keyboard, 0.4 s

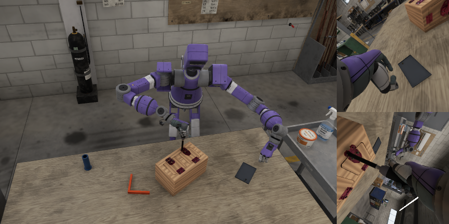R 137 1080 1037, 22 32 -92, 96 7 26, 0, tips 65 96 78, 21 30 72, 6 27 61, -11 24 56. L 634 1256 1045, 1 100 0, 64 -1 77, 7, tips 17 -31 106, 18 -63 108, 6 -43 74, -10 -40 66. Base. Camera 1386, 2 64 77, 100 -3 0

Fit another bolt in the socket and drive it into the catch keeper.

R> a1 r1 s2
